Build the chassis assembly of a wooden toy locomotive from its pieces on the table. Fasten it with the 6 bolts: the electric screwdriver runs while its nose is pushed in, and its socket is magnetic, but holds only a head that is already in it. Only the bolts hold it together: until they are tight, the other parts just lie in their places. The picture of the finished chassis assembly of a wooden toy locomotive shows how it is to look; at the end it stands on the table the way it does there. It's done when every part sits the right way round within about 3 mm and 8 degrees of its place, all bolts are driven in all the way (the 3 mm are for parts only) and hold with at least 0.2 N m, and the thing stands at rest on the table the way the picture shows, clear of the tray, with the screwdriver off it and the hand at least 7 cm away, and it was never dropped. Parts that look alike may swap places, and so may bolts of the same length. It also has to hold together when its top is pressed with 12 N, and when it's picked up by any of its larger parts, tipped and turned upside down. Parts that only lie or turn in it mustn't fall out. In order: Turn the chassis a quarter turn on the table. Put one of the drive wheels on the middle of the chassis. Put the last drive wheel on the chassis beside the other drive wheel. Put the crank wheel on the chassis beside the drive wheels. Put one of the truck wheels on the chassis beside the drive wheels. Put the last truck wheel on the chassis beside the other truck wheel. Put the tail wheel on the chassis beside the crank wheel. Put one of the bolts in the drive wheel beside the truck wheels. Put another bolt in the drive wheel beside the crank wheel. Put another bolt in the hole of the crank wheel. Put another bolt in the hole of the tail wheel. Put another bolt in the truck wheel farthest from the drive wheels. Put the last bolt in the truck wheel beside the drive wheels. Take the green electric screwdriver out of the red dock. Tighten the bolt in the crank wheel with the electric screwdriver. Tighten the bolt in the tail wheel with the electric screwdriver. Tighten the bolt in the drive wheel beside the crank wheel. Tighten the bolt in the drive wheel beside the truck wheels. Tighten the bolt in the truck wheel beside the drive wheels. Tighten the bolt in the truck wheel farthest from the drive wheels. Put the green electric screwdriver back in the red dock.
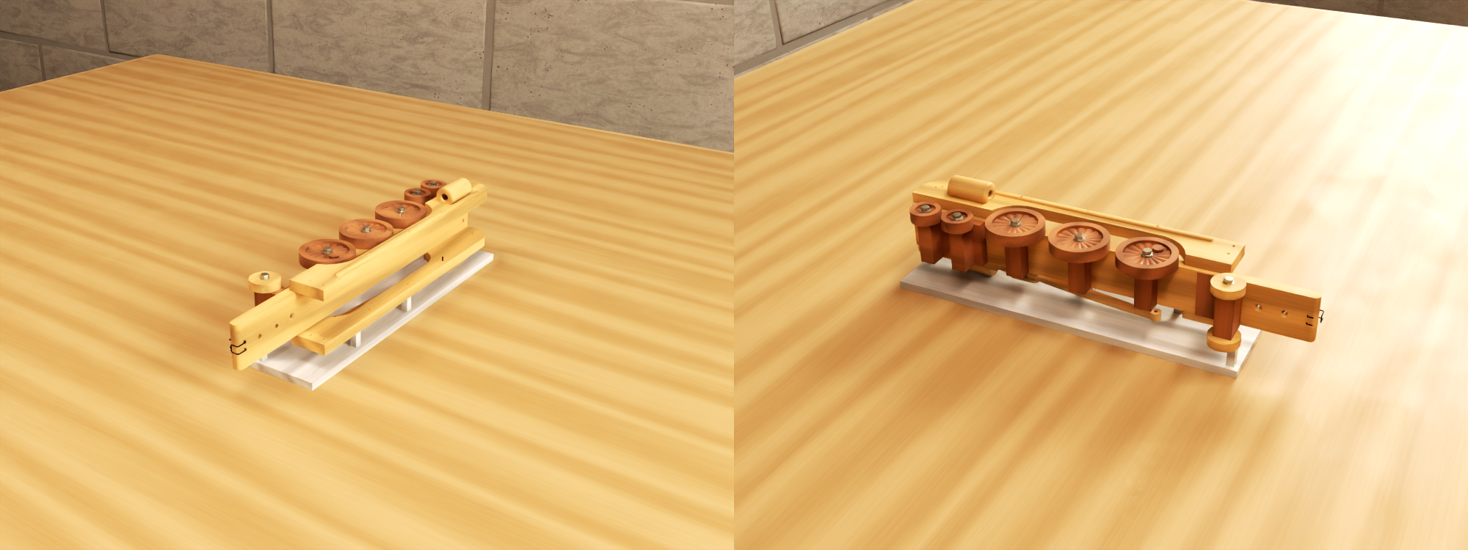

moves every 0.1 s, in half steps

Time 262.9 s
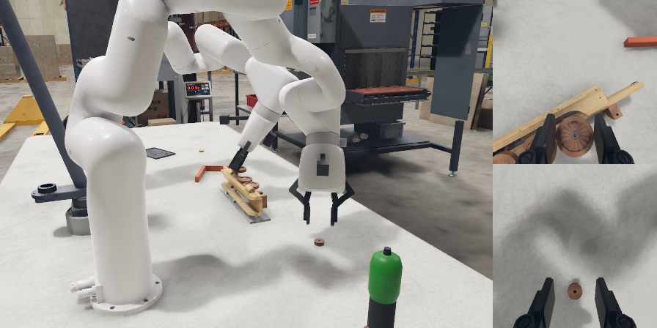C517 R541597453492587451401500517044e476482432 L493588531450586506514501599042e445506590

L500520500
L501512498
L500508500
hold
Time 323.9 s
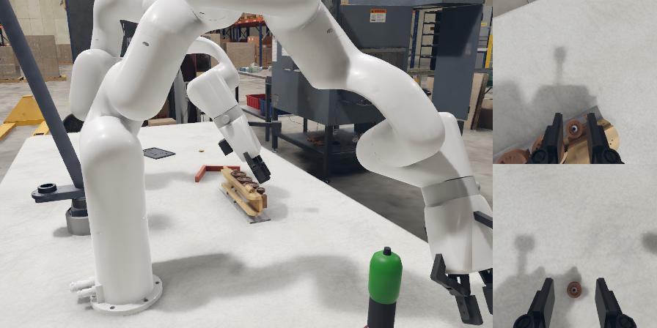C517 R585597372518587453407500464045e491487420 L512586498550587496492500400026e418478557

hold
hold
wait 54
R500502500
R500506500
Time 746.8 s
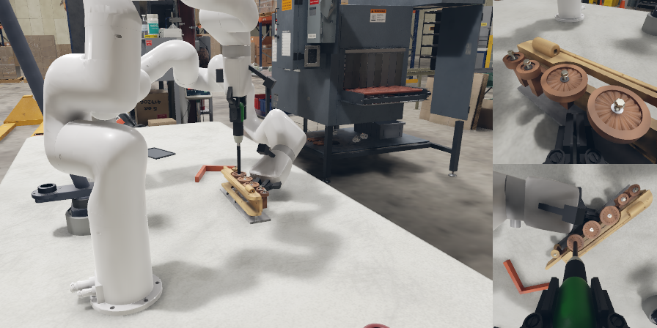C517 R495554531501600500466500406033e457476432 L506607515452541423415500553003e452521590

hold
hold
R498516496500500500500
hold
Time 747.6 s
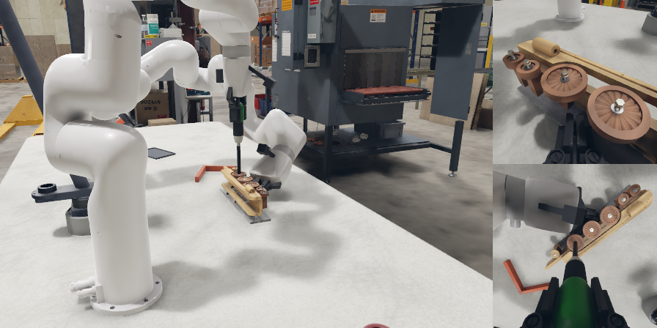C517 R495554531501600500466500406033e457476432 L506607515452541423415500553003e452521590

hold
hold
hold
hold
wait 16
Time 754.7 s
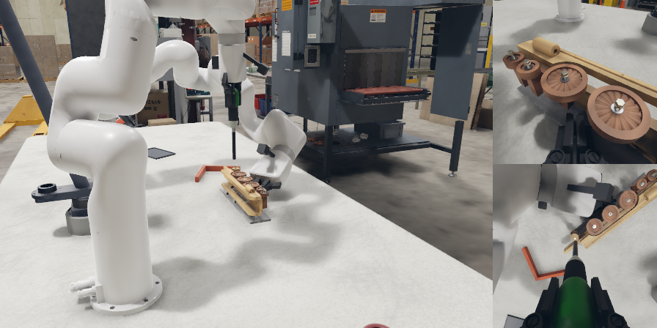C517 R492546546501600500466500406033e462482443 L506607515452541423415500553003e452521590

hold
hold
hold
hold
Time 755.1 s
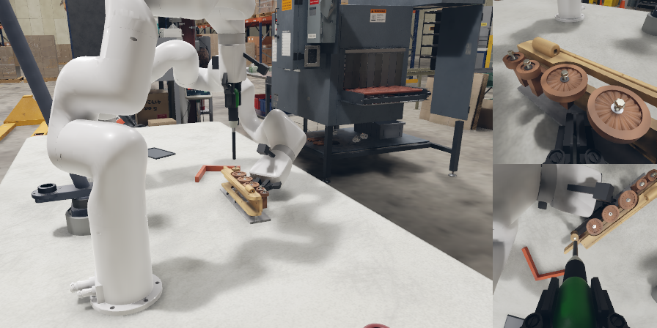C517 R492546546501600500466500406033e462482443 L506607515452541423415500553003e452521590

hold
hold
hold
hold
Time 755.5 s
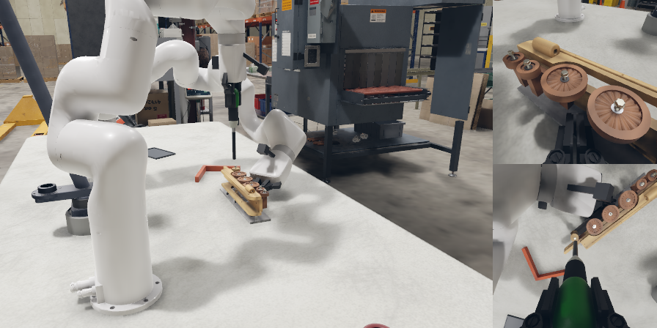C517 R492546546501600500466500406033e462482443 L506607515452541423415500553003e452521590

hold
hold
hold
hold
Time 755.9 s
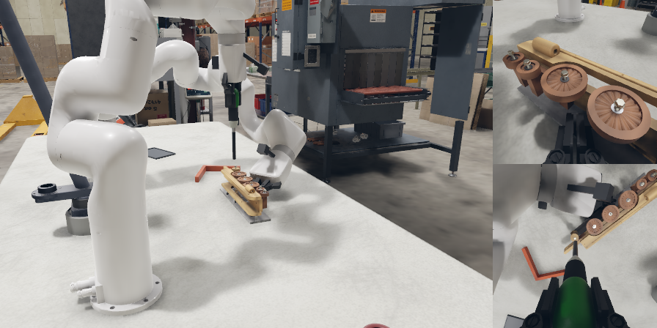C517 R492546546501600500466500406033e462482443 L506607515452541423415500553003e452521590

hold
hold
hold
hold
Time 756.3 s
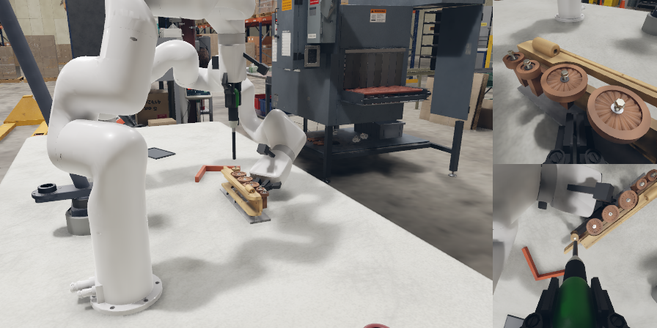C517 R492546546501600500466500406033e462482443 L506607515452541423415500553003e452521590

hold
hold
hold
hold
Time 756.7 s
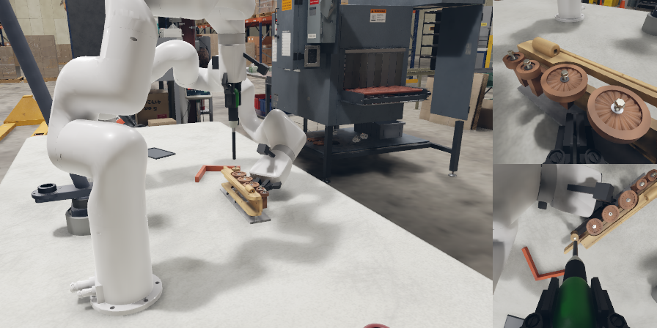C517 R492546546501600500466500406033e462482443 L506607515452541423415500553003e452521590

hold
hold
hold
hold
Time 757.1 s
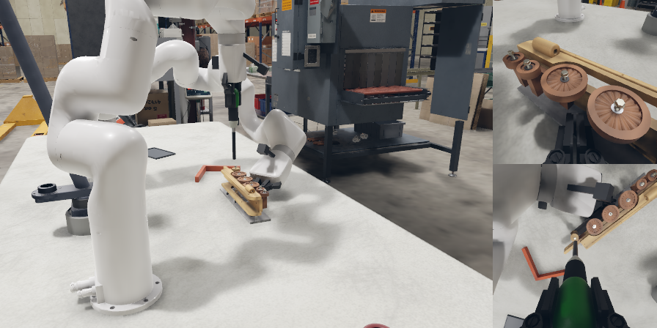C517 R492546546501600500466500406033e462482443 L506607515452541423415500553003e452521590

hold
hold
hold
hold
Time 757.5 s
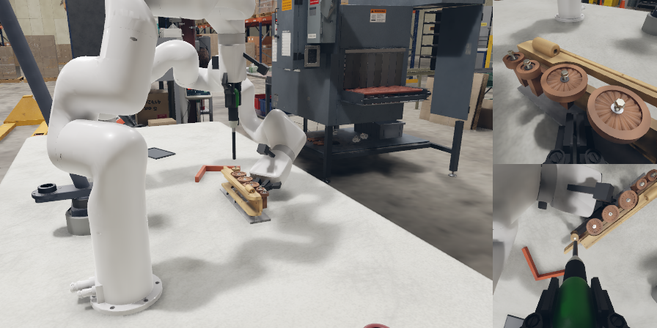C517 R492546546501600500466500406033e462482443 L506607515452541423415500553003e452521590

hold
hold
hold
hold
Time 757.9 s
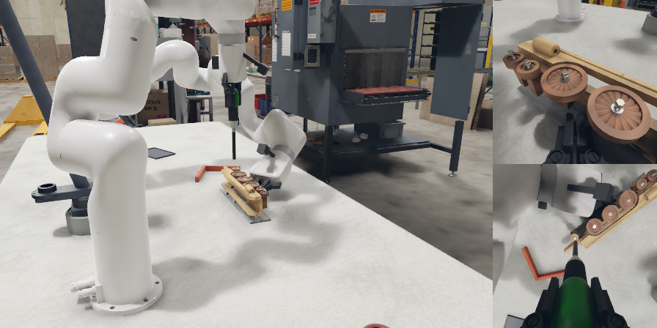C517 R492546546501600500466500406033e462482443 L506607515452541423415500553003e452521590

hold
hold
hold
hold
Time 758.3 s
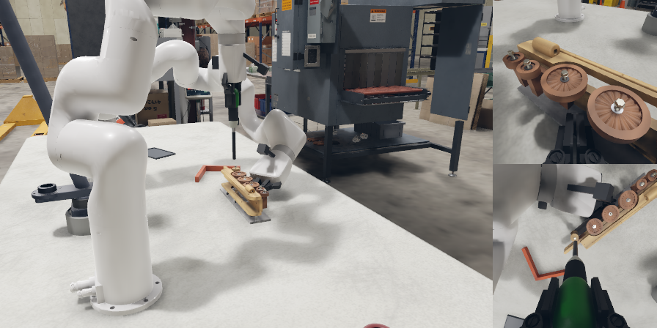C517 R492546546501600500466500406033e462482443 L506607515452541423415500553003e452521590

hold
hold
hold
hold
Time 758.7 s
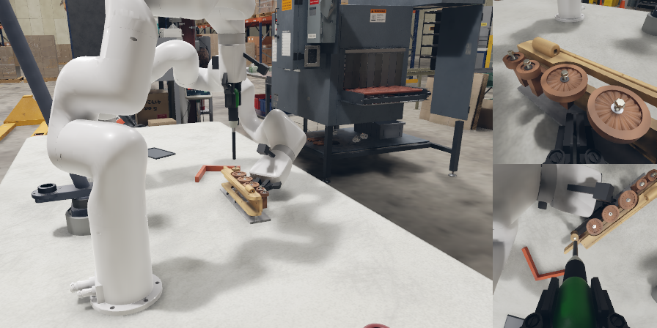C517 R492546546501600500466500406033e462482443 L506607515452541423415500553003e452521590

hold
hold
hold
hold
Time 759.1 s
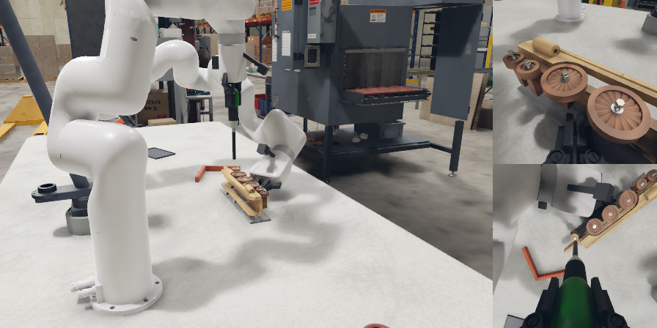C517 R492546546501600500466500406033e462482443 L506607515452541423415500553003e452521590

hold
hold
R500500500500496500500
R500504500500492500500
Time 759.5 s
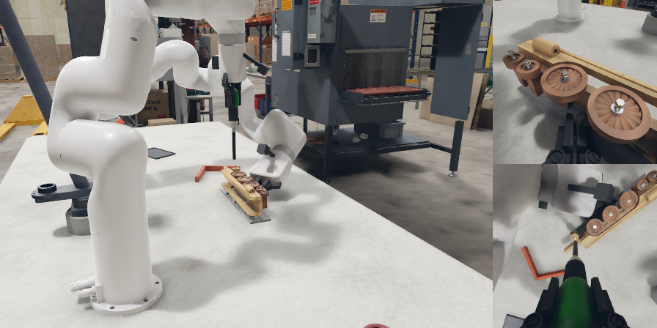C517 R492546546501600500468500405033e462482443 L506607515452541423415500553003e452521590

R501508498500486500500
R502512497500480500500
R504512498500478500500
R503510500501480498500
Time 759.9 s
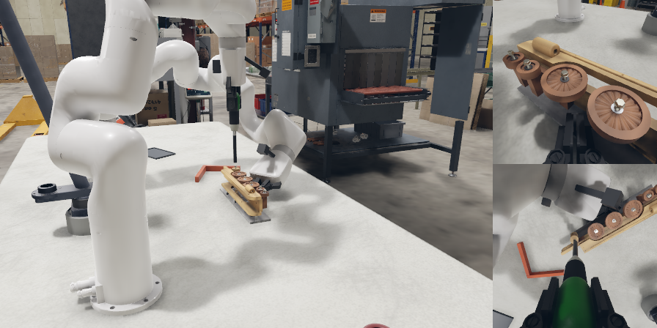C517 R492549545501600500481500402033e462482443 L506607515452541423415500553003e452521590

R500510500501486498500
R498510499500492500500
hold
R502500501
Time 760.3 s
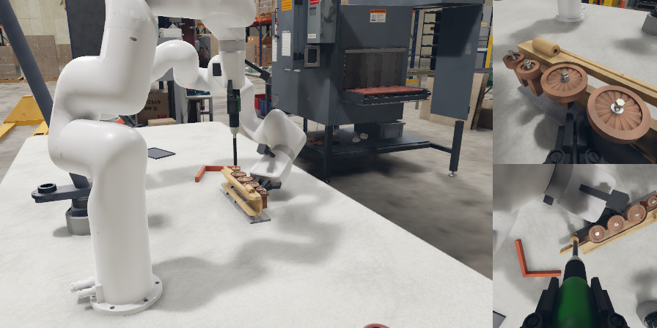C517 R492551545501600500486500401033e462482443 L506607515452541423415500553003e452521590

hold
R500500500
hold
hold
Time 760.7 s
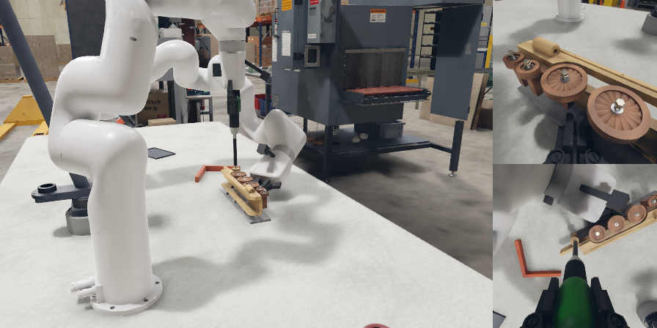C517 R492551545501600500486500401033e462482443 L506607515452541423415500553003e452521590

hold
hold
hold
hold
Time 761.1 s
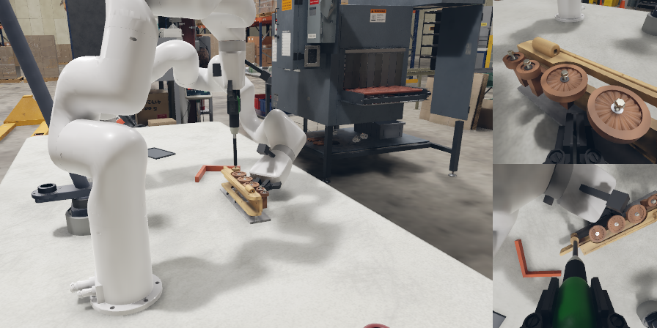C517 R492551545501600500486500401033e462482443 L506607515452541423415500553003e452521590

hold
hold
hold
hold
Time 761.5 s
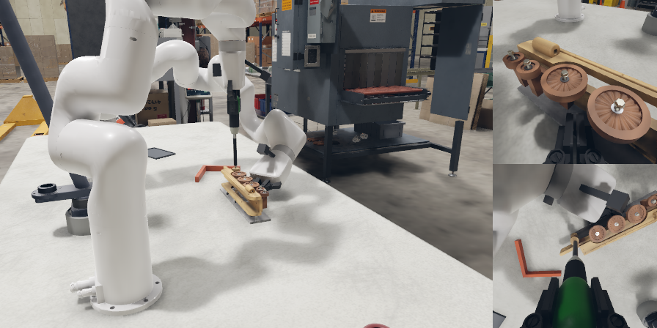C517 R492551545501600500486500401033e462482443 L506607515452541423415500553003e452521590

hold
hold
hold
R502498501
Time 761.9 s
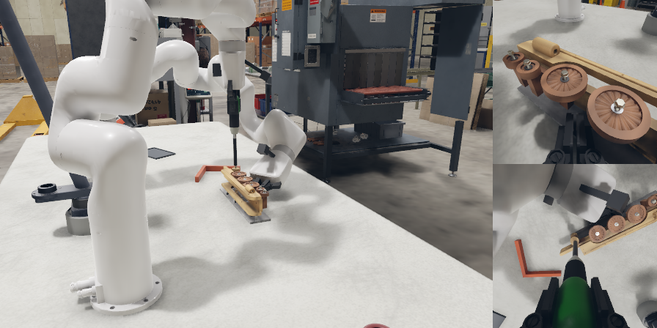C517 R492551545501600500486500401033e462482443 L506607515452541423415500553003e452521590

hold
hold
hold
hold
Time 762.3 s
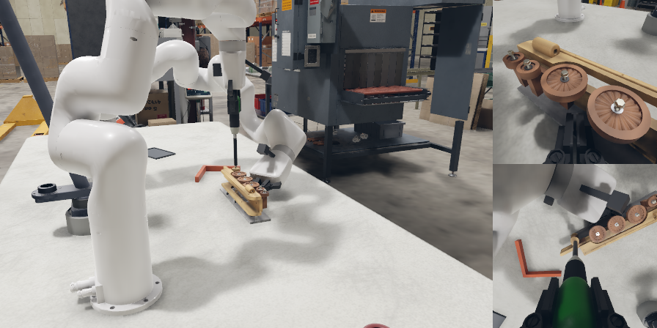C517 R492551545501600500486500401033e462482443 L506607515452541423415500553003e452521590

hold
hold
hold
hold
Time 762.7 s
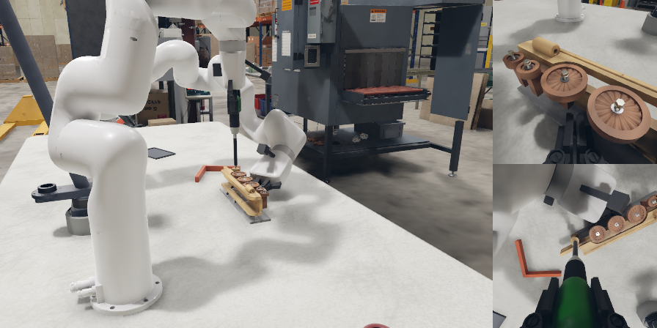C517 R492551545501600500486500401033e462482443 L506607515452541423415500553003e452521590

hold
hold
hold
hold
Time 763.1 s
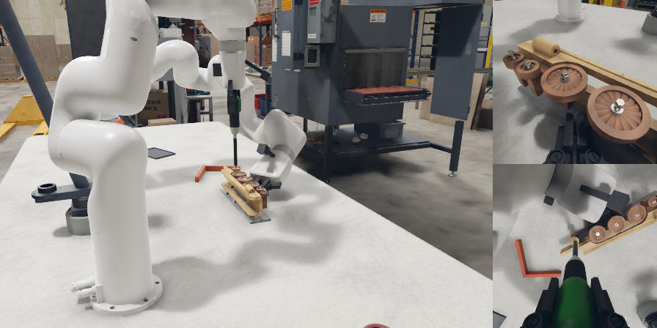C517 R492551545501600500486500401033e462482443 L506607515452541423415500553003e452521590

hold
hold
hold
R499498502
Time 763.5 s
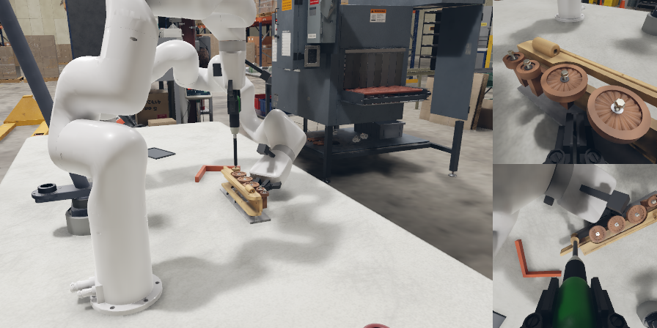C517 R492551545501600500486500401033e462482443 L506607515452541423415500553003e452521590

hold
hold
hold
hold
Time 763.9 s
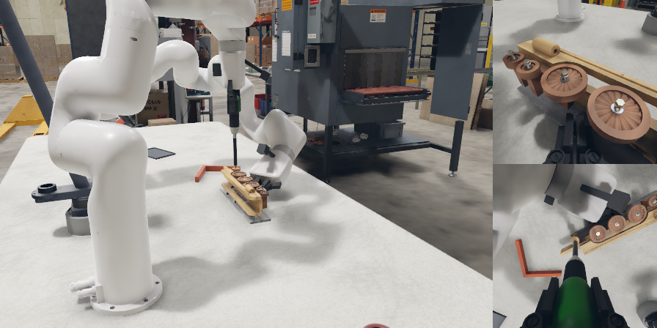C517 R492551546501600500486500401033e462482443 L506607515452541423415500553003e452521590

hold
hold
hold
hold
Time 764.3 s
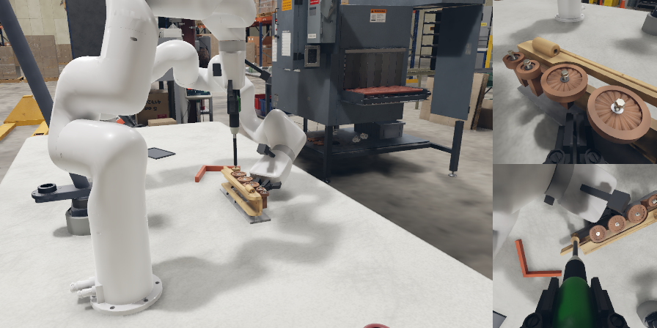C517 R492551546501600500486500401033e462482443 L506607515452541423415500553003e452521590

hold
hold
hold
hold
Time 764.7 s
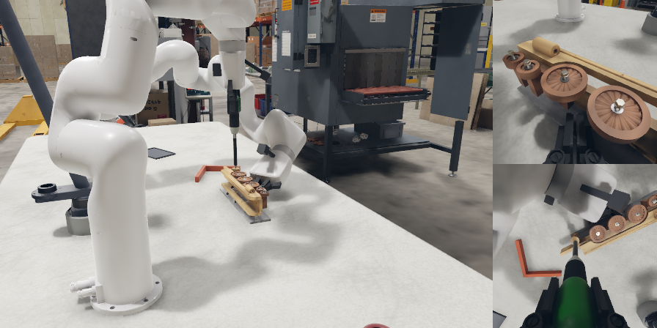C517 R492551546501600500486500401033e462482443 L506607515452541423415500553003e452521590

hold
hold
hold
hold
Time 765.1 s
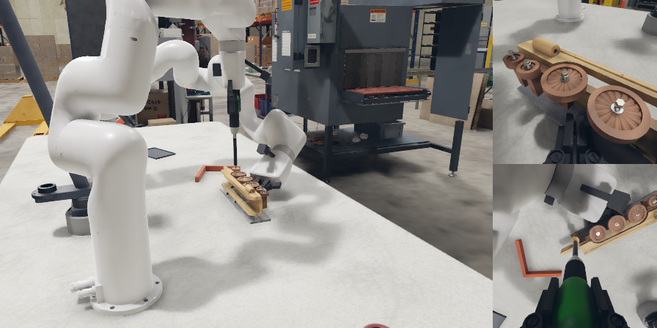C517 R492551546501600500486500401033e462482443 L506607515452541423415500553003e452521590

hold
hold
hold
hold
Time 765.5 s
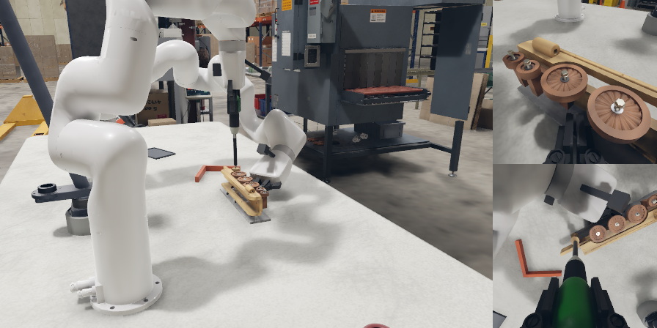C517 R492551546501600500486500401033e462482443 L506607515452541423415500553003e452521590

R500500500
hold
R500502500
hold
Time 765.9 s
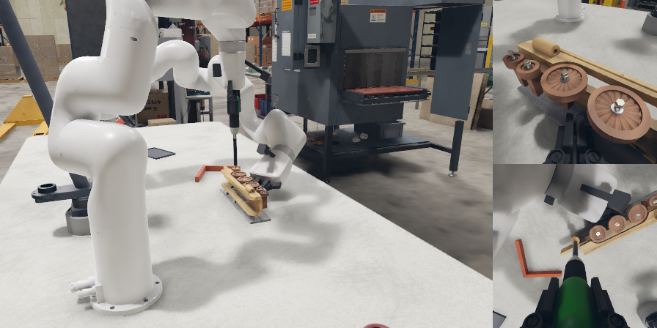C517 R492551546501600500486500401033e462482443 L506607515452541423415500553003e452521590

R500502500
R500502500
R500502500
R500502503
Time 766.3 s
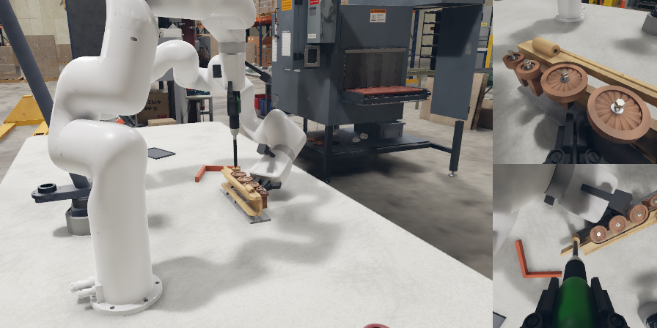C517 R492552546501600500486501401033e463482443 L506607515452541423415500553003e452521590

R502502501
hold
R500502500
hold
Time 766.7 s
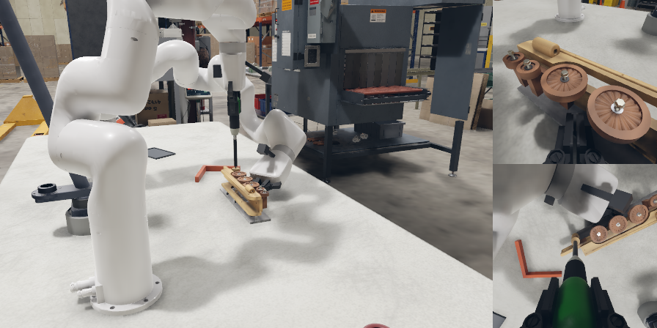C517 R492552546501600500486500401033e463482444 L506607515452541423415500553003e452521590

hold
hold
hold
hold
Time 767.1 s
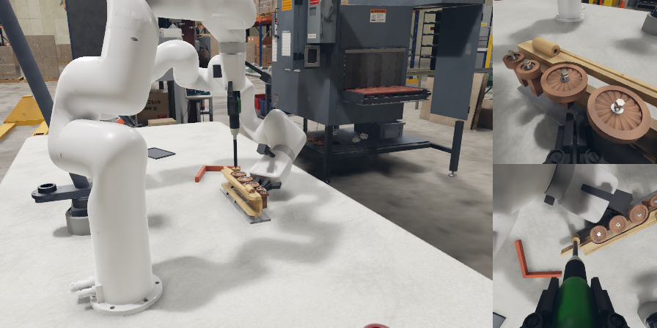C517 R492552546501600500486500401033e463482444 L506607515452541423415500553003e452521590

hold
hold
hold
hold
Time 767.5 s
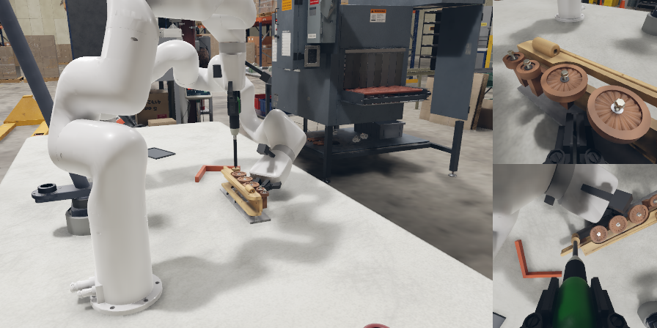C517 R492552546501600500486500401033e463482444 L506607515452541423415500553003e452521590

hold
hold
hold
hold
